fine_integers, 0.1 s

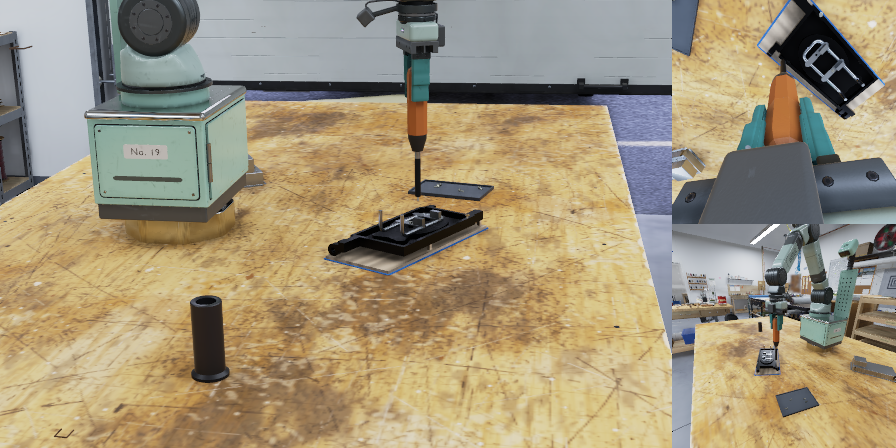R 421 67 242, 0 0 -100, 39 -92 0, 32. Camera 637 -1728 570, -19 94 -30, 98 19 -2
42105,6695,24159,30767,6253,-50,3233

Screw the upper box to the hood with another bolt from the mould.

42121,6683,25809,30769,6250,-36,16
